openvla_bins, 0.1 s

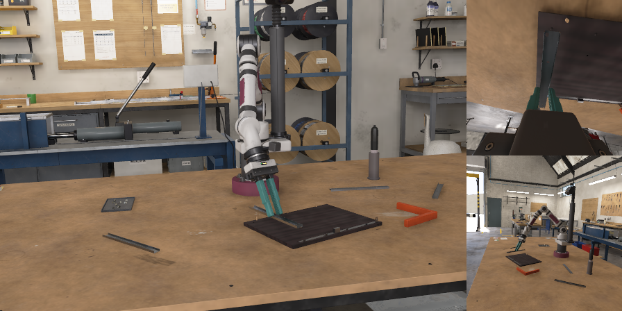R 108 147 1300, 28 92 -26, 85 -11 52, 17. Camera 447, -3 -98 -18

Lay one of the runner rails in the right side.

128 136 129 128 128 128 0
